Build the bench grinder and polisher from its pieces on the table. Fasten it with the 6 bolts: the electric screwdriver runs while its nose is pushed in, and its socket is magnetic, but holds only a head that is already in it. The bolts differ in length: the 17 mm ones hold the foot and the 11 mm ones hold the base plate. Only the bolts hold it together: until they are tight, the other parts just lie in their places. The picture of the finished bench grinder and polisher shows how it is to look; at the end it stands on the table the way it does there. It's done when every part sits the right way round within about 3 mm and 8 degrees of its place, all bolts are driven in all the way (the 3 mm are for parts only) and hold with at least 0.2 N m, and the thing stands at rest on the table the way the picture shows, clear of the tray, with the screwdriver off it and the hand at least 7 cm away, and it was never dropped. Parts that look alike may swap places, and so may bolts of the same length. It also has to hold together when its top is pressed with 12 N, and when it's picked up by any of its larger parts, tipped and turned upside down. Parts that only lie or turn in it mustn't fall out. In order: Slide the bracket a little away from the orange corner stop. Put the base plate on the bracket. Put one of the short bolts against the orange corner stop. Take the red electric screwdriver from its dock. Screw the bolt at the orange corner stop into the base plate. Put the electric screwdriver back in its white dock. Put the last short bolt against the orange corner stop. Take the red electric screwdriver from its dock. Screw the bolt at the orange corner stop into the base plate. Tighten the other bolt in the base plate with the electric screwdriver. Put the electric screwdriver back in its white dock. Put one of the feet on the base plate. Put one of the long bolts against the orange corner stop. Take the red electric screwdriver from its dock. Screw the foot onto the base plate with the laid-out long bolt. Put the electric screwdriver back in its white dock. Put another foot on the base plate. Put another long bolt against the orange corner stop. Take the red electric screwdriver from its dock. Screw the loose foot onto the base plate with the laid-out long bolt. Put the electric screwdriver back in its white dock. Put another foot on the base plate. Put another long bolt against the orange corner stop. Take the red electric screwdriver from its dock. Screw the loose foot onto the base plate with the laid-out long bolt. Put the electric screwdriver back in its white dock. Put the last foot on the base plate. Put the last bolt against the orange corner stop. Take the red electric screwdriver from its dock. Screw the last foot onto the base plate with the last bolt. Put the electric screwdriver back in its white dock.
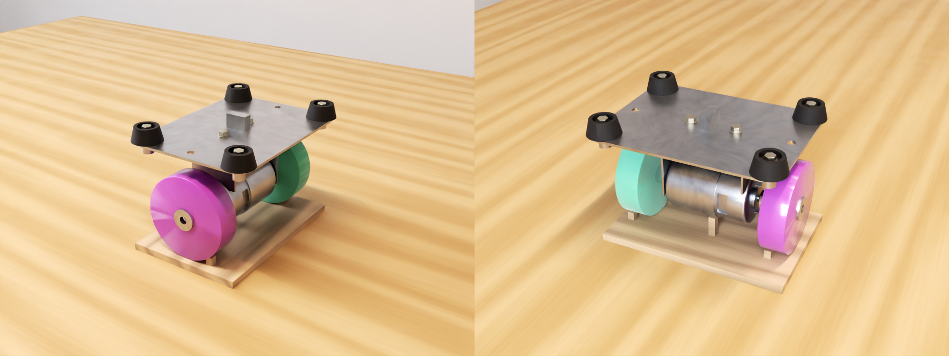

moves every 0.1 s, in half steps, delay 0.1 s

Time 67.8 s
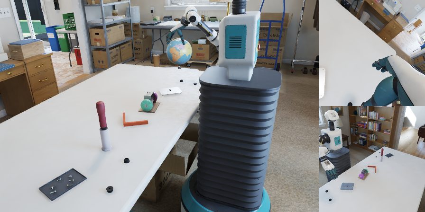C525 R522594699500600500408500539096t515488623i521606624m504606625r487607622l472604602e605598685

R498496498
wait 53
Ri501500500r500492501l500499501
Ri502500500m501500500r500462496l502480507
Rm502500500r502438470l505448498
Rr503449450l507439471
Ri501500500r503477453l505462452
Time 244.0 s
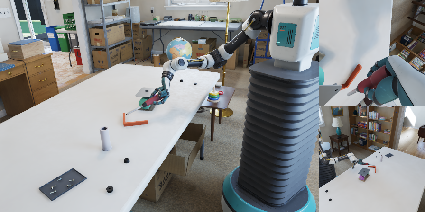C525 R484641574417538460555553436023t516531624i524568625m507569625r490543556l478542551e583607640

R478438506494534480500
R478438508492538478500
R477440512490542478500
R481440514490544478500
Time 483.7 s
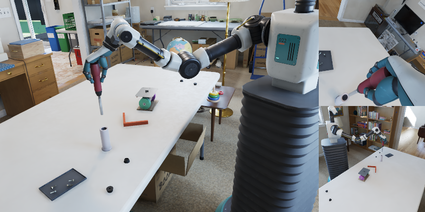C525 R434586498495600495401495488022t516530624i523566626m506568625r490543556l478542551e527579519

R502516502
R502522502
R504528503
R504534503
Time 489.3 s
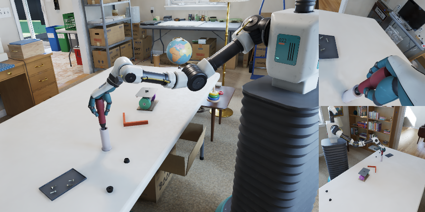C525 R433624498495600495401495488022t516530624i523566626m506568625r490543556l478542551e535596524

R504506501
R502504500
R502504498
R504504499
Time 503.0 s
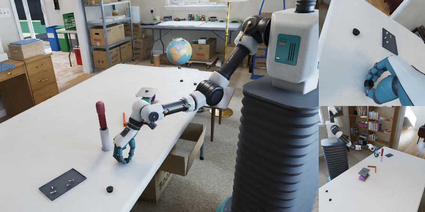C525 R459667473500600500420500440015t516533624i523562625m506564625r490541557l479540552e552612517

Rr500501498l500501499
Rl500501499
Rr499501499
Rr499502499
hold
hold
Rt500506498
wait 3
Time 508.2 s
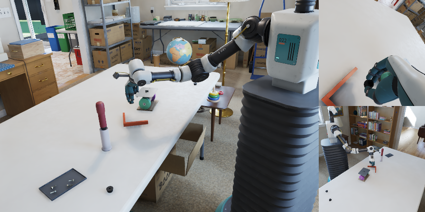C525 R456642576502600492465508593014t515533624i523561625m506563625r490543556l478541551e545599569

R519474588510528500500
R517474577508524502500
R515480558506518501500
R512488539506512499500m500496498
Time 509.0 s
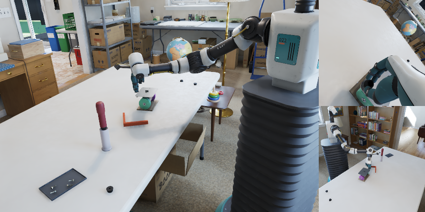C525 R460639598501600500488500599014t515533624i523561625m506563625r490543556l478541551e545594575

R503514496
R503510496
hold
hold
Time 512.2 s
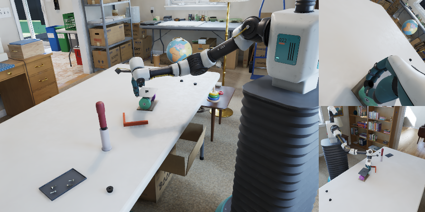C525 R460643599501600500488500599014t515533624i524560625m506563625r490543556l478541551e545596574

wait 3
Rt500505499i500498500m500497499
Rt500501500i500499500m500499500
Rt500498500i500502500m500502500
Rt500498500i500503500m500503500
hold
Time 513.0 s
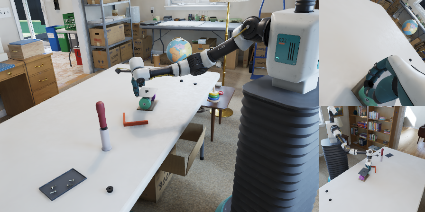C525 R460643599501600500488500599017t515531625i524561625m506564625r490543556l478541551e545596574

Rm500501500
Rt500497500i500503500r500498502l500499502
Rm500501500r500499504l500499503
Ri500503500r501497504
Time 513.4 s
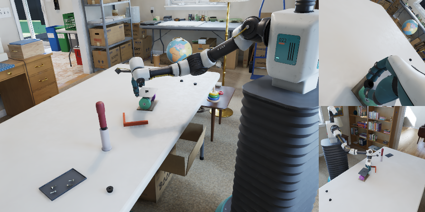C525 R460643599501600500488500599023t515528625i524565625m506566625r490542558l478541553e545596574

Rr500499506l501499505
Rt500496500i500504500m500503500r500500504
Rr500500504l500500503
Rr500500502l500500502
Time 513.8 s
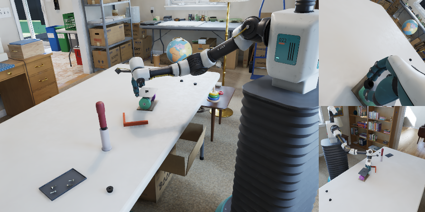C525 R460643599501600500488500599029t515525625i524569625m506569625r490540564l478540558e545596574

Rr500500502
Rl501499501
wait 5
R502494500
R502490500
R502482498
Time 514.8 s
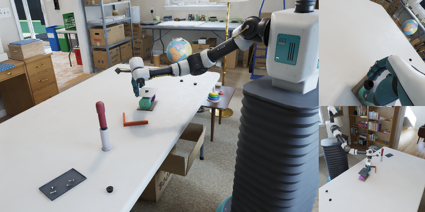C525 R460643599501600500488500599031t515524625i524570625m506570625r490540566l479539559e545595574

R504472499
R504464499
R504458499
R502456498
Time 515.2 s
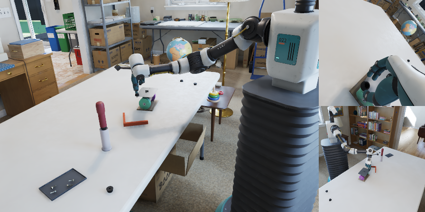C525 R460637599501600500488500599031t515524625i524570625m506570625r490540566l479539559e545593577

R504466499
R503478496
R502486498
hold
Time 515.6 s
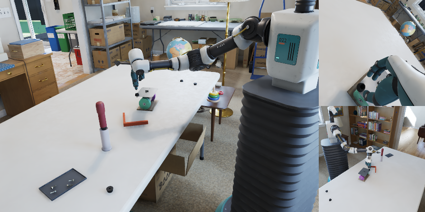C525 R460632598501600500488500599031t515524625i524570625m506570625r490540566l479539559e544591578

hold
R504496499
hold
hold
hold
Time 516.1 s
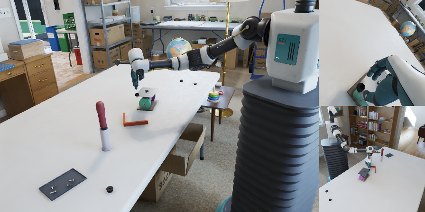C525 R460632598501600500488500599031t515524625i524570625m506570625r490540566l479539559e544591578

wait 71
Rt500495501i499507502m499494497
Rt500483502i497520503m499482484
Rt500473500i495526500m499475464
Rt501472498i495526496m500485461
Rt500480497i494516496m501494470
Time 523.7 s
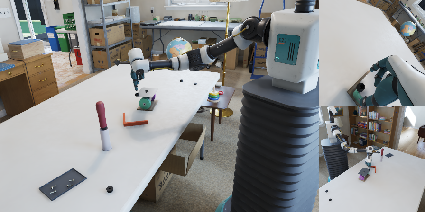C525 R460632598501600500488500599059t515498625i519598626m505544589r490540566l479539559e544591578

Rm501498488
Rm501499494
Rt500499500m500500497
hold
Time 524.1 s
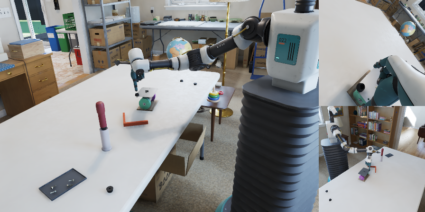C525 R460632598501600500488500599072t515487623i515605624m506544575r490540566l479539559e544591578

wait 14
R502494498t500511501i500489501
R502488500
R502478500t500512501i500486498
R504468499500500502500t500509496i499486488
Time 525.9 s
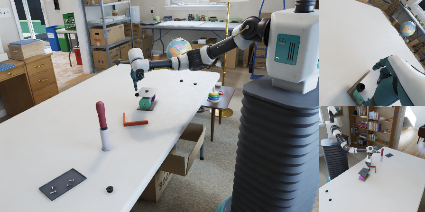C525 R460631599501600500488500599056t515498624i515594625m506544574r490540566l479539559e544590579

R504462499t500511490i500486483
R504460501t501512483i501490487
R504464499t501510486i502491494
R502468498t501512492i501490499
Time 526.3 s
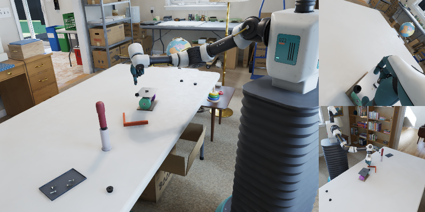C525 R460624599500600500488500599032t516513611i516576608m506544574r490540566l479539559e544587582

R502478498t501511497i502488500
Rt501511499i501489500
Ri501495500
Rt500505500i500497500
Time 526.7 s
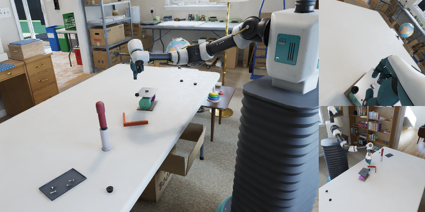C525 R460621598500600500488500599011t517527606i518563608m506543574r490540566l479539559e543586582

Rt500503500
Rt500497499i501496498m500500499
Rt500501498i501493497m500500497r500500497l500500498 B501500500
Rt500504497i501492496m500500497 B505500500
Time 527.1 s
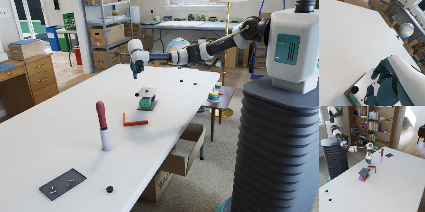C525 R460621598500600500488500599008t517529606i519560607m506543573r490540566l479539559e543586582

Ri501495498m500500497r500500497l501500497 B512501500
Rt501504499m500500497r500500497 B519502500
Rt500500502i498507503m500500502r500500502l500500502 B525502500
Ri498507503m500500505r500500504l500500502 B531503500
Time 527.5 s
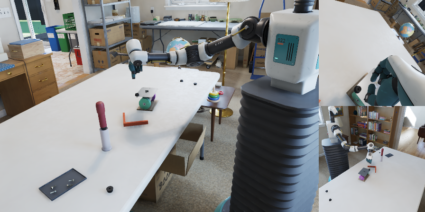C525 R456620595500600500488500599000t518535604i520554605m506543569r490540562l479539556e538586576

Rt500499502 B536503500
Rl500500502 B541503500
B545504500
B548504500
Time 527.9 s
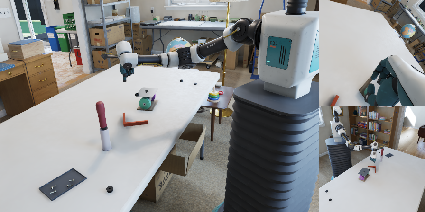C525 R443621584500600500488500599003t518534606i518560608m506543574r490540566l479539559e525586565

B550504500
R502496498 B551504500
B551505500
B550505500
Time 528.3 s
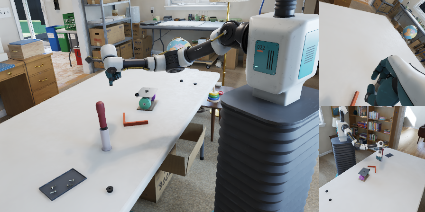C525 R427621569500600500488500599003t518534606i518560608m506543574r490540566l479539560e509586551

B549504500
B546503500
B543504500
B539504500
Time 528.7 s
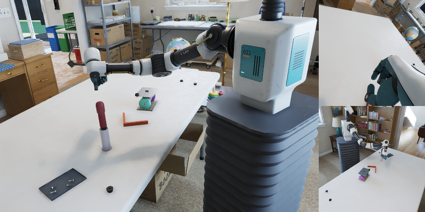C525 R411621555500600500488500599003t518534606i518560608m506543574r490540566l479539560e494586537

B533503500
B528502500
B522502500
B516501500
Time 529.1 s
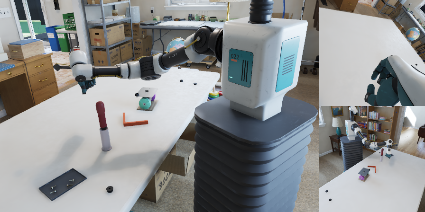C525 R401621546500600500488500599003t518534606i518560608m506543574r490540566l479539560e484585529

B509500500
hold
hold
hold
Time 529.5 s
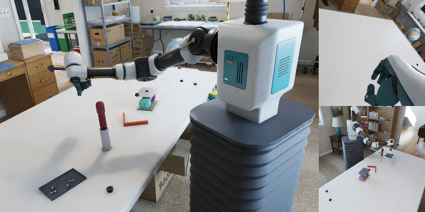C525 R398621544500600500488500599003t518534606i518560608m506543574r490540566l479539560e483585528

hold
hold
hold
hold
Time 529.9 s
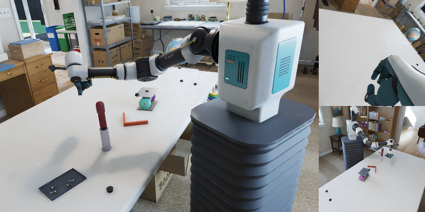C525 R399621544500600500488500599003t518534606i518560608m506543574r490540566l479539560e482586527

hold
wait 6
R501498494500498502500
R495502483500494502500
R489510465499488506500
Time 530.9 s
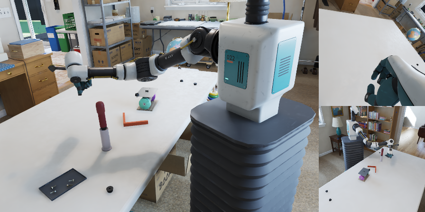C525 R398621543499600500487500599003t518534606i518560608m506543574r490540566l479539560e482586526

R480516447496480507500
R474522429496474511500
R468524416495470513500
R470526404495468515500
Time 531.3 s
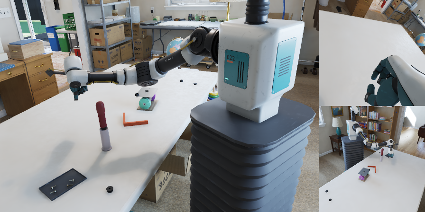C525 R393625531494600497472501596003t518534606i518560608m506543574r490540566l479539560e483593521

R474524399495468515500
R478526398495468515500
R482526396495468515500
R488528398493470513500
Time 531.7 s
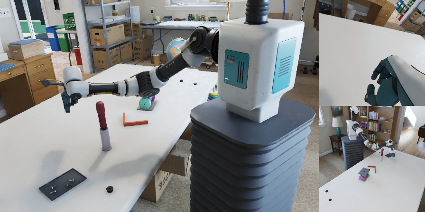C525 R387631510485598491450500586003t518534606i518560608m506543574r490540566l479539560e485602511

R494528397493472513500
R501530396493472513500
R507532397494474511500
R511534398494474509500
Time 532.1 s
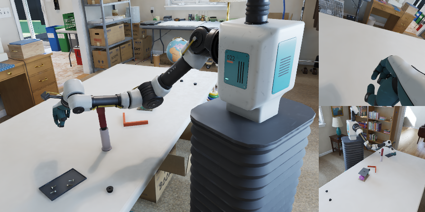C525 R385638488479596483433499574003t518534606i518560608m506543574r490540566l479539560e489610500

R514536399494474509500
R520538402494476507500
R525540405494478507500
R531542406495480505500
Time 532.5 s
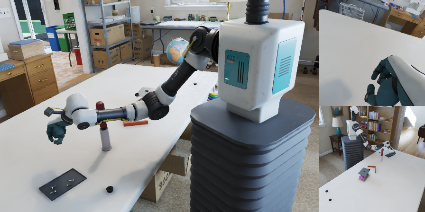C525 R388647466478594476421497561003t518534606i518560608m506543574r490540566l479539560e495617489

R537544410495480503500
R537540420496482501500
R534534431496484501500
R527524448496488501500
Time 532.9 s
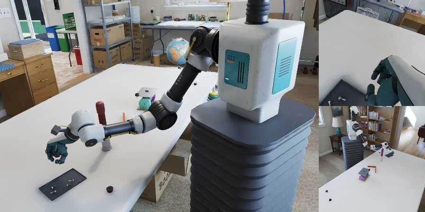C525 R395656448480593470413497550003t518534606i518560608m506543574r490540566l479539560e501621480

R521518466
R512510482498496500500
R507502493500498500500
hold
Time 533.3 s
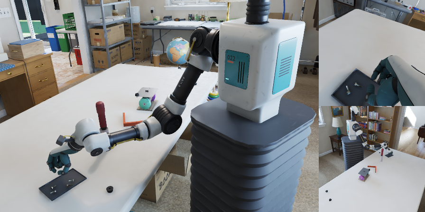C525 R398660441482593467411498545003t518534606i518560608m506543574r490540566l479539560e504623477

R502496500
hold
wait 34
R501500496
R498506491500502500500
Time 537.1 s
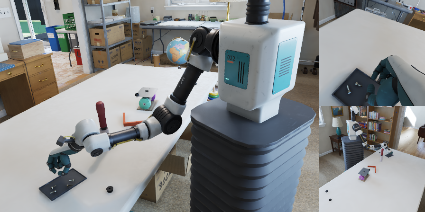C525 R398660441481593468411498545003t518534606i518560608m506543574r490540566l479539560e504622477

R493516482500504502500
R487526473500504502500
R488532471500504500500
R492530480
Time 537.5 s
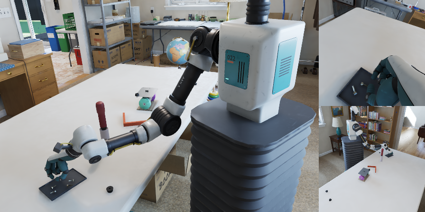C525 R395666436480593468412498548003t518534606i518560608m506543574r490540566l479539560e502621471

R498524489
R501514496
R502506500
hold
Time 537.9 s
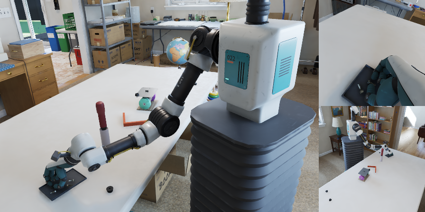C525 R395670435480593468412498548003t518534606i518560608m506543574r490540566l479539560e501620469

hold
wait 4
R502500500
R502502498
R502502498
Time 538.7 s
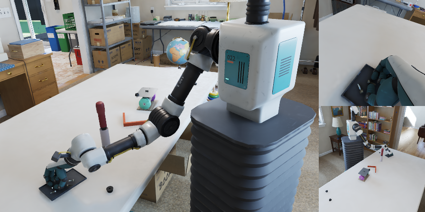C525 R395671435480593468412498548003t518534606i518560608m506543574r490540566l479539560e501620469

R502496500
Rt500499501
hold
R502496498
hold
